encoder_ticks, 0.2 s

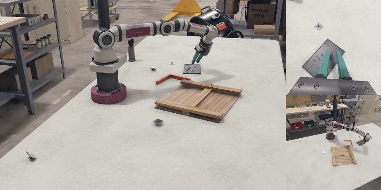R joints -42 83 25 10 90 52, 331 491 802, -39 42 -82, 73 68 0, 21. Camera 624 -1317 1419, -30 86 -41, 95 31 -4
1566,2988,2338,2158,3073,2644,21

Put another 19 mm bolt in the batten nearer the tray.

1568,2987,2352,2167,3056,2645,13
